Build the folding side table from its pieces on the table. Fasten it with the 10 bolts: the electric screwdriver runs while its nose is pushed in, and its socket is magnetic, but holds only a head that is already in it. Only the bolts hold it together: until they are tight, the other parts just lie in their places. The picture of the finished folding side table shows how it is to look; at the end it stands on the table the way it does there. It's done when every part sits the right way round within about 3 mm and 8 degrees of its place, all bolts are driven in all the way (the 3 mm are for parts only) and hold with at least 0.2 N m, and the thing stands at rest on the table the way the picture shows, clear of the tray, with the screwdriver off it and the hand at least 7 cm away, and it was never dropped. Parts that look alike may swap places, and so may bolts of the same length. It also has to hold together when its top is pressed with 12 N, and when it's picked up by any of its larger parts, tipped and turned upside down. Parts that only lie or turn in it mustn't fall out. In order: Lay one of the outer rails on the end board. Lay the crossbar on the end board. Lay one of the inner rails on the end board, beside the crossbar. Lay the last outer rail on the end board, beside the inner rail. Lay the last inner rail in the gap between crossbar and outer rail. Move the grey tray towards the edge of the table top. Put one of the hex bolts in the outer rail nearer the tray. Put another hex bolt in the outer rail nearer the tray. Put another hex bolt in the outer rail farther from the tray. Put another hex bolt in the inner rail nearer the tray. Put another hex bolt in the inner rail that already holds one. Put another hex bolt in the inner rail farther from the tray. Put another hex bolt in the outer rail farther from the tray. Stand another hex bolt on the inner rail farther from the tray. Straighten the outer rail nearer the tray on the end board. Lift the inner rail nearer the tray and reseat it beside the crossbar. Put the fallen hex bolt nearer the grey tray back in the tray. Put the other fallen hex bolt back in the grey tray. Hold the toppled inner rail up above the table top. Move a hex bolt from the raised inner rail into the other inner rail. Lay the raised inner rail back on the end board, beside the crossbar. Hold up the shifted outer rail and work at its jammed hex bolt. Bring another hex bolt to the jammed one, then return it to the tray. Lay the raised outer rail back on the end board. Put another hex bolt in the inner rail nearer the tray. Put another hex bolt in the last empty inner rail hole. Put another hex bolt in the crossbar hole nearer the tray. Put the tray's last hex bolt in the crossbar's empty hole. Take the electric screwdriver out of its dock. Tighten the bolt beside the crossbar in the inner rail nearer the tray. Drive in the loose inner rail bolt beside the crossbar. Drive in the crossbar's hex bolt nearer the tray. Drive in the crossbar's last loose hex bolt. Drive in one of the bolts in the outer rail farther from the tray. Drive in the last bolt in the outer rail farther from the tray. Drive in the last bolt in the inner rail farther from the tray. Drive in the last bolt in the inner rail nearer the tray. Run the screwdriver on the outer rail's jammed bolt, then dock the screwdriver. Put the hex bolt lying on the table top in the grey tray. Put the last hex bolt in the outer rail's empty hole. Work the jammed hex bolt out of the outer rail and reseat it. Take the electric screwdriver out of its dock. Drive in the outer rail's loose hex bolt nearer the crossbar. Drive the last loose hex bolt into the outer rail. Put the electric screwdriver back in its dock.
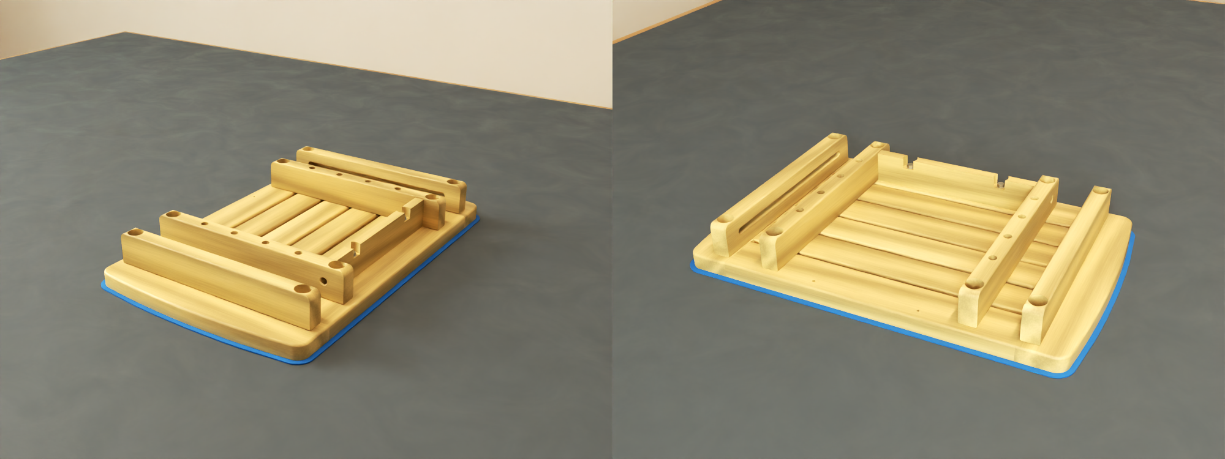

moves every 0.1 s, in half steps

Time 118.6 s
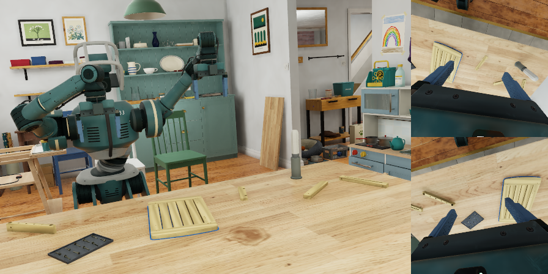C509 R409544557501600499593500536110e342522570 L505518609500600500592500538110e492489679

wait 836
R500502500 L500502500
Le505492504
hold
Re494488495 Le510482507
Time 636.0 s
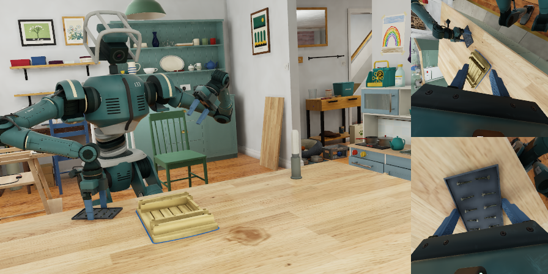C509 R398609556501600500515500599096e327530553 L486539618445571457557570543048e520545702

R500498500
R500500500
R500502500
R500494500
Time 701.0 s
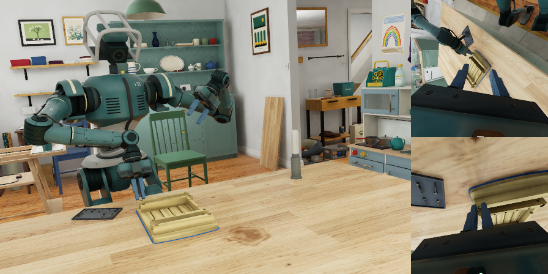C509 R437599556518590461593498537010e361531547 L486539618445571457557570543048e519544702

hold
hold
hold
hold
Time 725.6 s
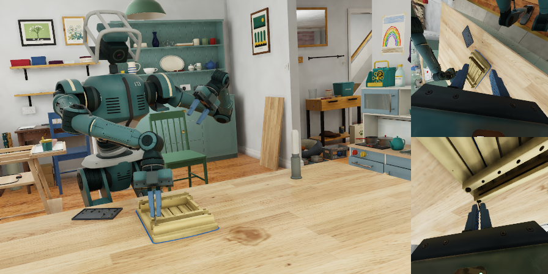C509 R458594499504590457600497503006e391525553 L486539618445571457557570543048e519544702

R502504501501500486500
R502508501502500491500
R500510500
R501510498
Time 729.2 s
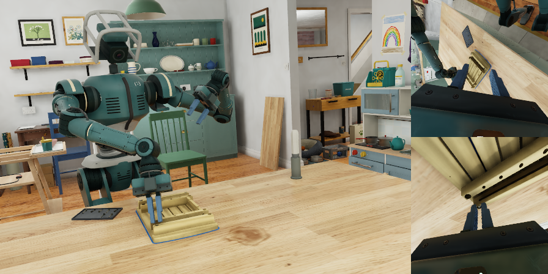C509 R458598500509590458600491503010e388528553 L486539618445571457557570543048e519544702

hold
hold
hold
hold
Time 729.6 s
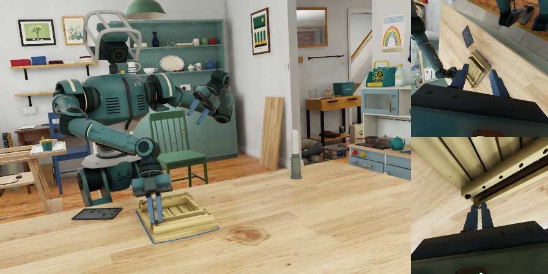C509 R458598500509590458600491503010e388528553 L486539618445571457557570543048e519544702

hold
hold
hold
hold
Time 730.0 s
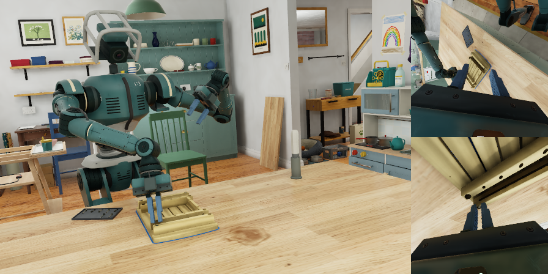C509 R458598500509590458600491503010e388528553 L486539618445571457557570543048e519544702

hold
hold
hold
hold
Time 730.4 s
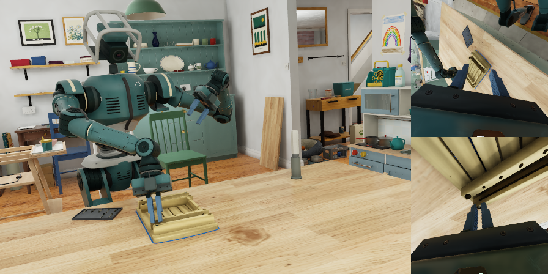C509 R458598500509590458600491503010e388528553 L486539618445571457557570543048e519544702

hold
hold
hold
hold
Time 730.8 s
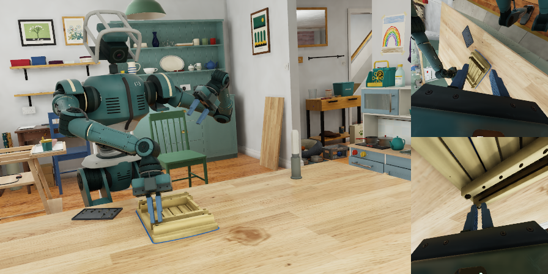C509 R458598500509590458600491503010e388528553 L486539618445571457557570543048e519544702

hold
hold
hold
hold
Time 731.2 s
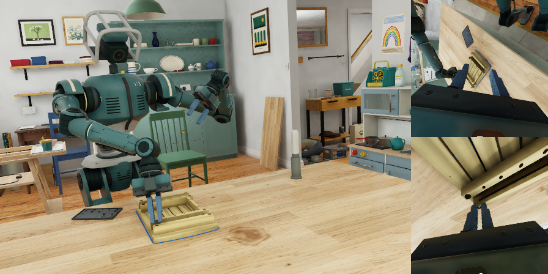C509 R458598500509590458600491503010e388528553 L486539618445571457557570543048e519544702

hold
hold
hold
hold
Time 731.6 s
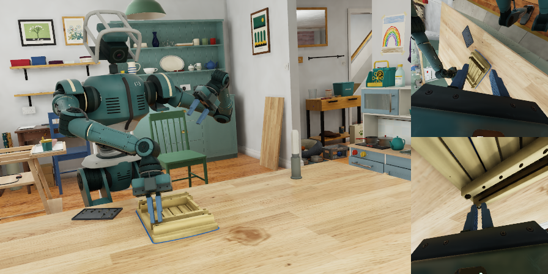C509 R458598500509590458600491503010e388528553 L486539618445571457557570543048e519544702

hold
hold
hold
R500492500
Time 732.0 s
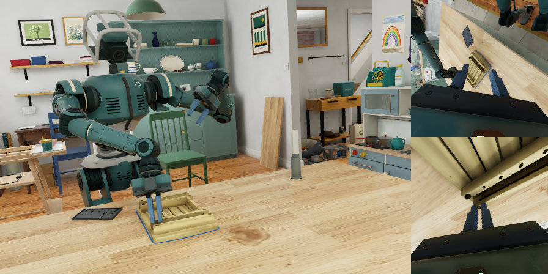C509 R458598500509590458600491503010e388528553 L486539618445571457557570543048e519544702

R501478498
R498460503507502498500
R490448513515502496500
R477450527528502493500
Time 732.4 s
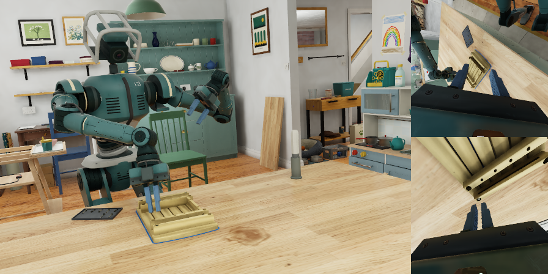C509 R457589501511593464599489501010e385524551 L486539618445571457557570543048e519544702

R460464543540504490500
R450480552547506488500
R444492560551506489500
R440504565553506490500
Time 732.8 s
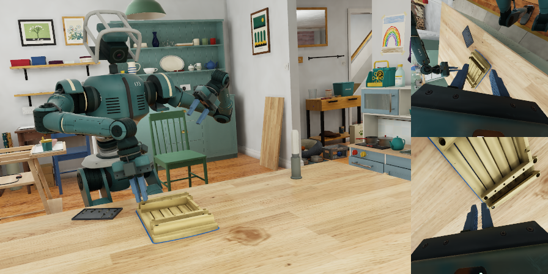C509 R446585513518598497598482492010e371522547 L486539618445571457557570543048e519544702

R440510565554506491500
R440514562556506492500
R441514561556506495500
R441514561555506497500
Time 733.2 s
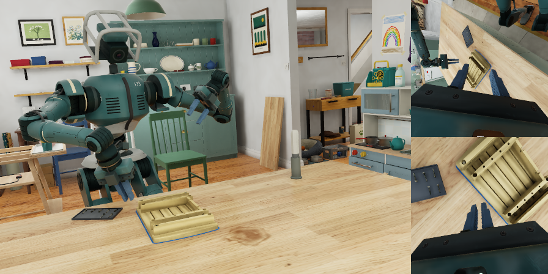C509 R433588526523591535597483480010e359528546 L486539618445571457557570543048e519544702

R441514561555506497500
R441516558556504500500
R442520556556502500500
R445524556553502500500
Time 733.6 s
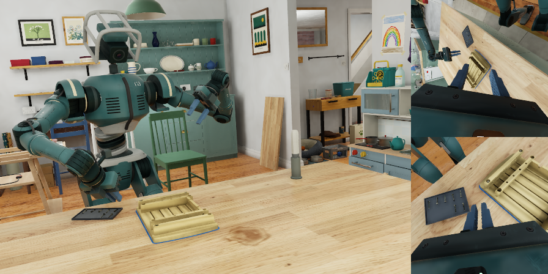C509 R420592538525570567596492472010e353535548 L486539618445571457557570543048e519544702

R447526553547502501500
R453530545536500502500
R459534537526498502500
R471532525514498501500e491514506
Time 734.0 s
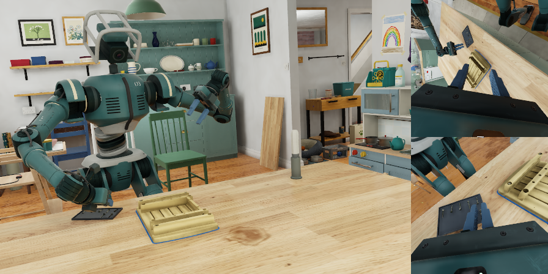C509 R411598547524551582596500472010e349542551 L486539618445571457557570543048e519544702

R485528514
R495518504
hold
hold
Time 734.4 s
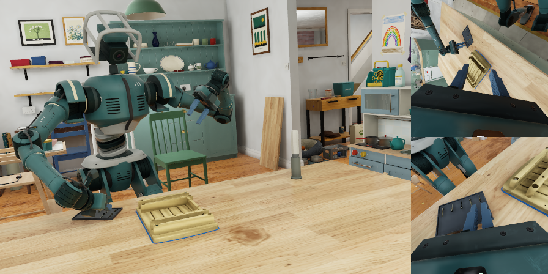C509 R410601548524551583596501472010e349543552 L486539618445571457557570543048e520544702

hold
hold
hold
hold
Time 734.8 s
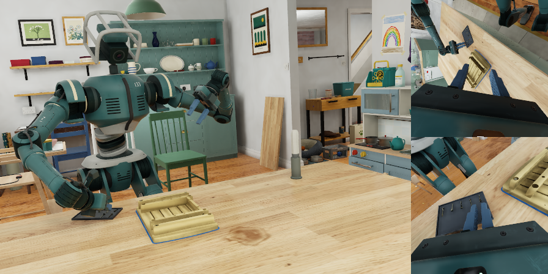C509 R410601548524551583596501472010e349543552 L486539618445571457557570543048e520545702

hold
hold
hold
hold
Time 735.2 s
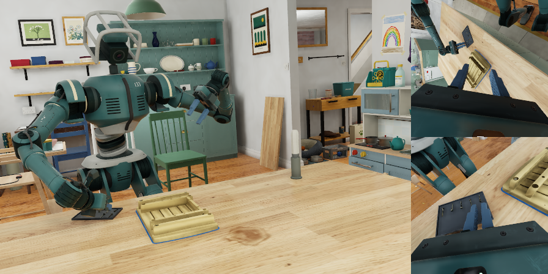C509 R410601548524551583596501472010e349543552 L486539618445571457557570543048e520545702

hold
hold
hold
hold
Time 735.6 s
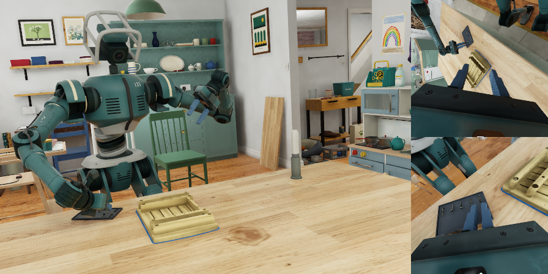C509 R410601548524551583596501472010e349543552 L486539618445571457557570543048e520545702

hold
hold
hold
hold
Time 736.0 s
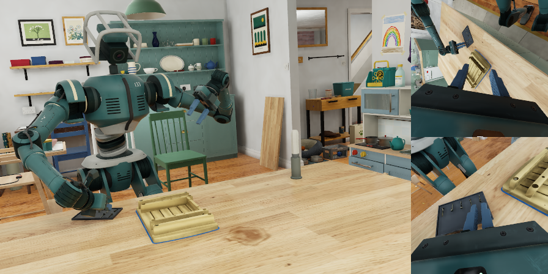C509 R410601548524551583596501472010e349543552 L486539618445571457557570543048e520545702

hold
hold
hold
hold
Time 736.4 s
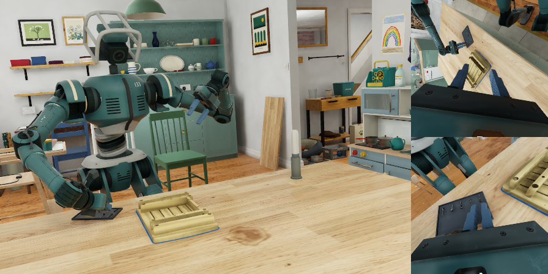C509 R410601548524551583596501472010e349543552 L486539618445571457557570543048e520545702

hold
hold
hold
hold
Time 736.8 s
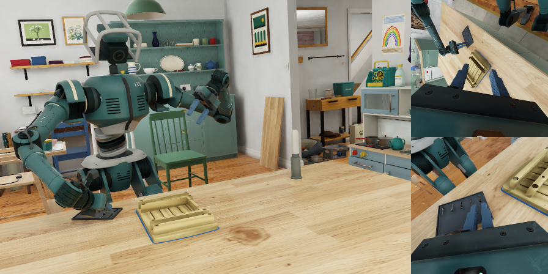C509 R410601548524551583596501472010e349543552 L486539618445571457557570543048e520545702

hold
hold
hold
hold
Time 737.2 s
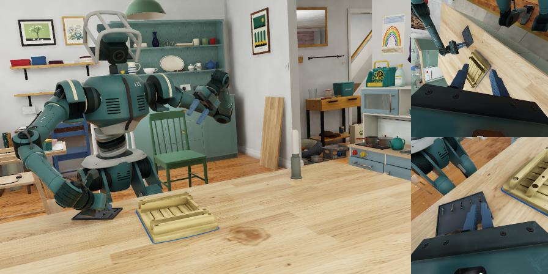C509 R410601548524551583596501472010e349543552 L486539618445571457557570543048e520545702

hold
hold
hold
hold
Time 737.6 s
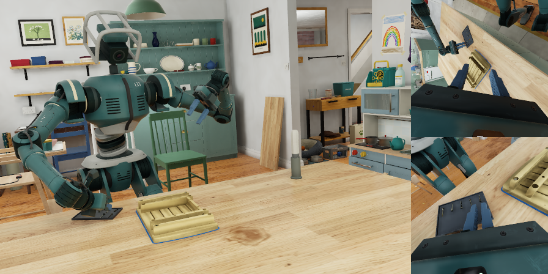C509 R410601548524551583596501472010e349543552 L486539618445571457557570543048e520545702

hold
hold
hold
hold
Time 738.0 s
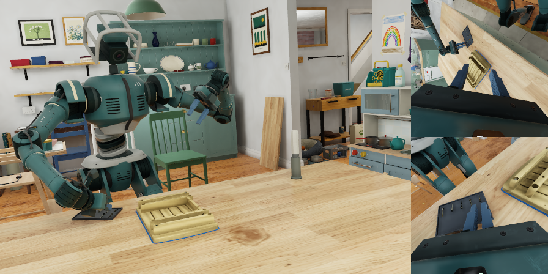C509 R410601548524551583596501472010e349543552 L486539618445571457557570543048e520545702

hold
hold
hold
hold
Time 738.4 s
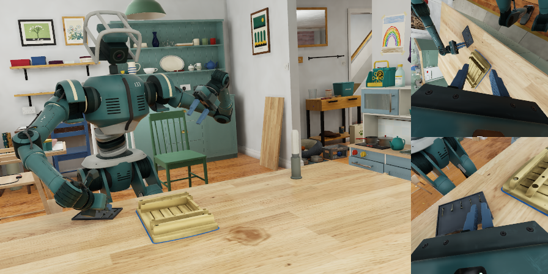C509 R410601548524551583596501472010e349543552 L486539618445571457557570543048e520545702

hold
hold
hold
hold
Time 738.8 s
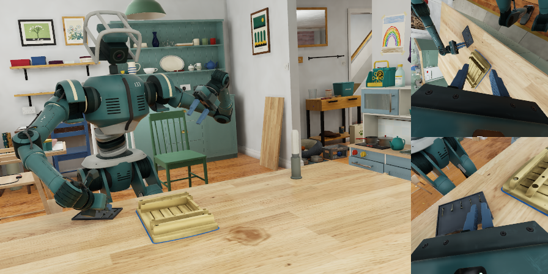C509 R410601548524551583596501472010e349543552 L486539618445571457557570543048e520545702

hold
hold
hold
hold
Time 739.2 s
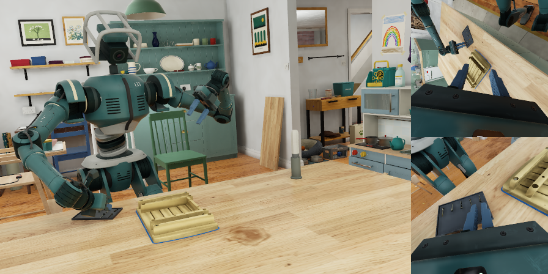C509 R410601548524551583596501472010e349543552 L486539618445571457557570543048e520545702

hold
hold
hold
hold
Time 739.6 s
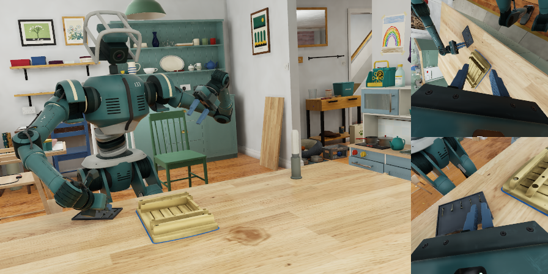C509 R410601548524551583596501472010e349543552 L486539618445571457557570543048e520545702

hold
hold
hold
hold
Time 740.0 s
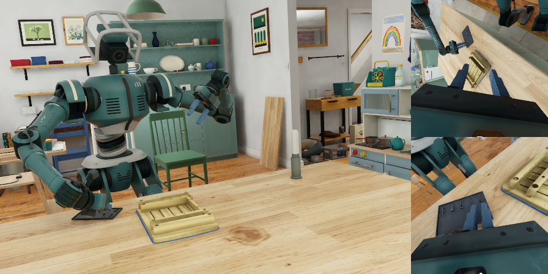C509 R410601548524551583596501472010e349543552 L486539618445571457557570543048e520545702

hold
hold
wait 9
R500500503
R505504516
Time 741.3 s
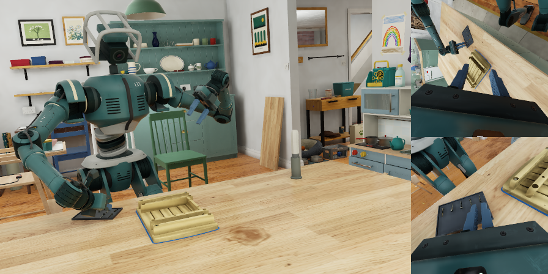C509 R410601548524551583596501472010e349543552 L486539618445571457557570543048e520545702

R510508530502498501500
R512512537
R512512537
R508512529
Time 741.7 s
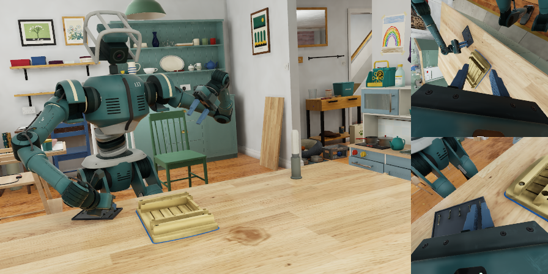C509 R412603555523550583596501473010e347545553 L486539618445571457557570543048e520545702

R506512522
R503510512
R502506504
R499504502
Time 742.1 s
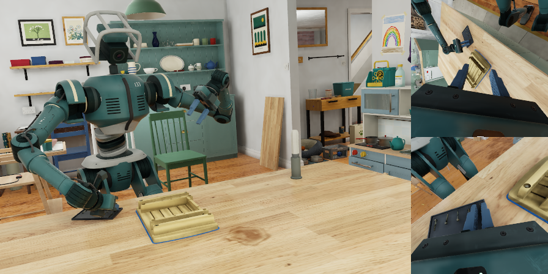C509 R413606558523550583596501473010e346546553 L486539618445571457557570543048e520545702

R497502500
hold
R498502499
R500504500
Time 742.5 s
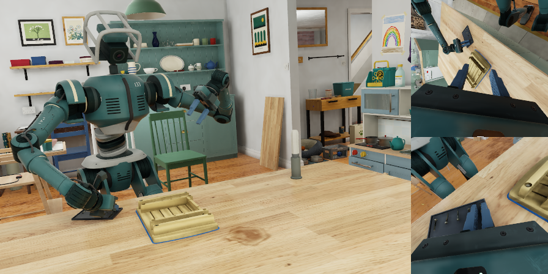C509 R412606558523550583596501473010e346546553 L486539618445571457557570543048e520545702

R502506501
R502506501
R500504500
hold
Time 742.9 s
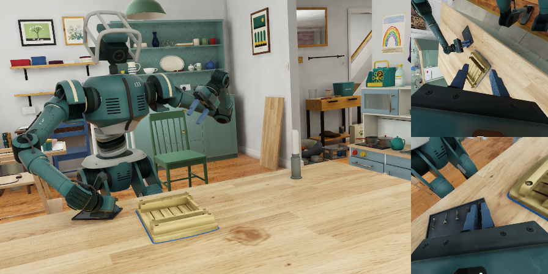C509 R412607559523550583596501473010e347546553 L486539618445571457557570543048e520545702

hold
R500502500500500500490
hold
hold
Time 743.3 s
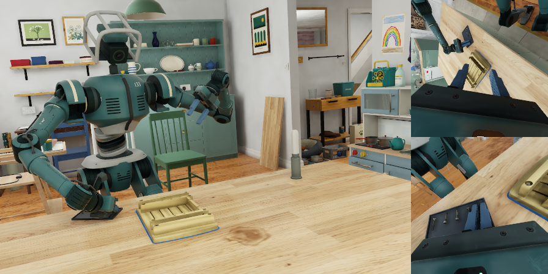C509 R412607559523550583596501473006e347546553 L486539618445571457557570543048e520545702

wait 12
R498490499
R501476498
R514460501491500498500
R530450503483500499500
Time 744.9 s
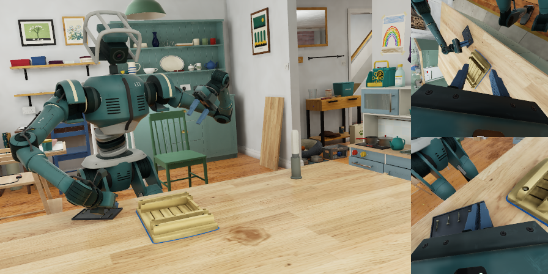C509 R414602559523552582596500473006e345544553 L486539618445571457557570543048e520545702

R547454501469498501500
R560466500457498500500
R569472502450496500500
R572474502446496502500
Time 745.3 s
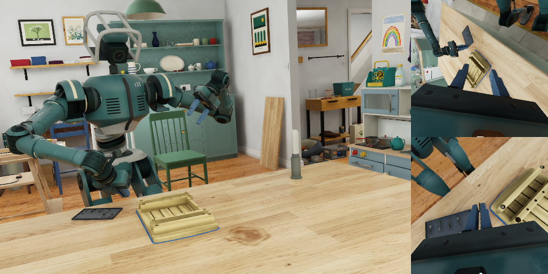C509 R426594559521574564597493476006e346537550 L486539618445571457557570543048e520545702

R574480498446496504500
R574486498446494504500
R575488497446492504500e572464487
R577486498448492506500
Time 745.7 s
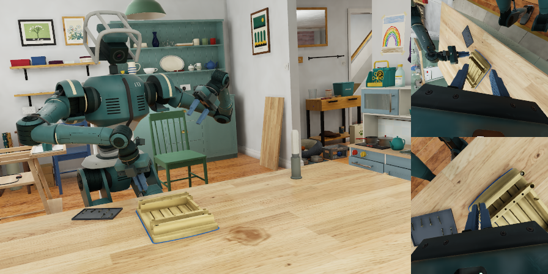C509 R442590559517594530598487485006e359530547 L486539618445571457557570543048e520545701

R574488498447492507500
R573490500446492509500
R576492500447492510500
R578494499449492511500
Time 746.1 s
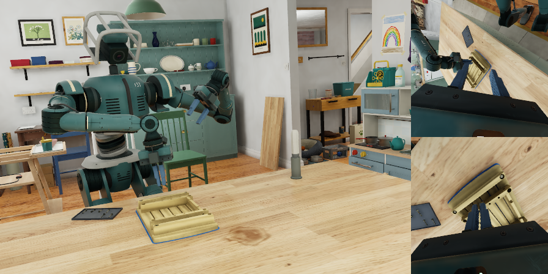C509 R456588559511599497599489494006e380523549 L486539618445571457557570543048e520545701

R576500500450494512500
R574504501456494512500
R568512504466494509500
R556522505478496506500
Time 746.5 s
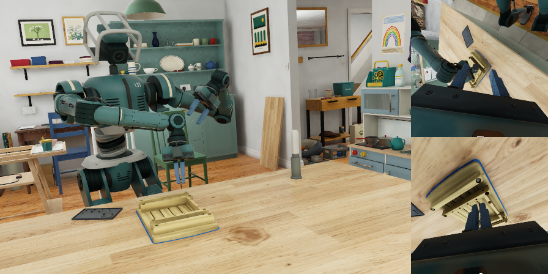C509 R474588560503592462600497502006e403521559 L486539618445571457557570543048e520545701

R535526504490498503500
R516526502497500500500
R506516499
hold
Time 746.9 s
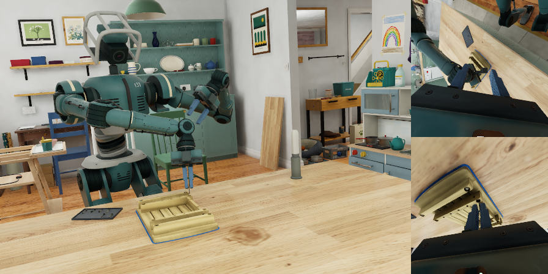C509 R479593560502590457600499503006e409524564 L486539618445571457557570543048e520545701

hold
R499502502
hold
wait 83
R498500499
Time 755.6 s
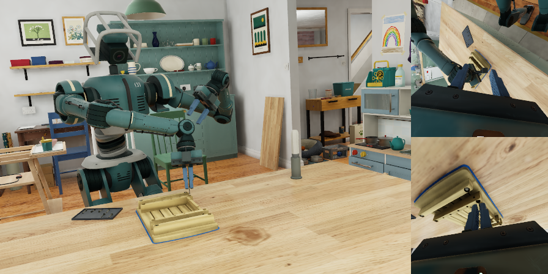C509 R479593560502590457600499503006e409524564 L486539618445571457557570543048e520545701

R497502500
R497506500
R499510502
R500510500
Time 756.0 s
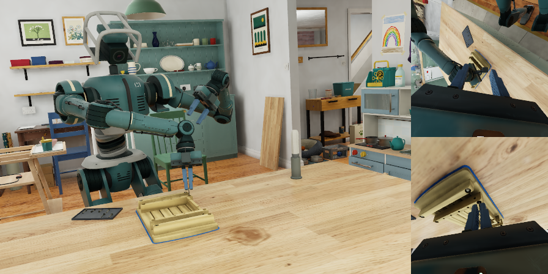C509 R479594560502590457600499503006e408524564 L486539618445571457557570543048e520545701

R500510500
R500510500
R500510500
R500508500
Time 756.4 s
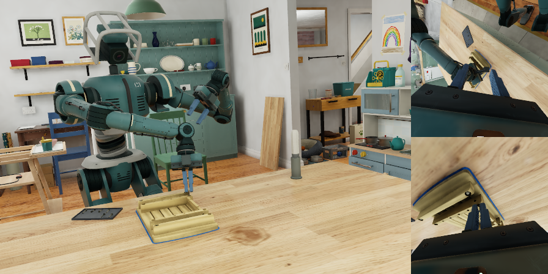C509 R479596560502590457600499503006e409525565 L486539618445571457557570543048e520545701

R500504497
R501502498
R502500501
R499500502
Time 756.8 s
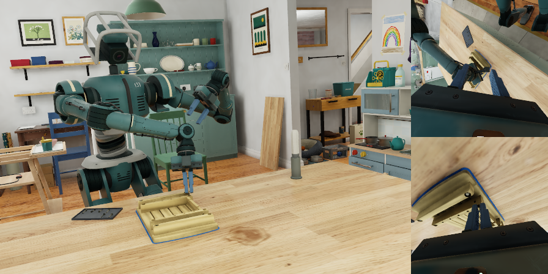C509 R479597560502590457600499503006e409526565 L486539618445571457557570543048e520545701

hold
R498502499
R501502498
hold
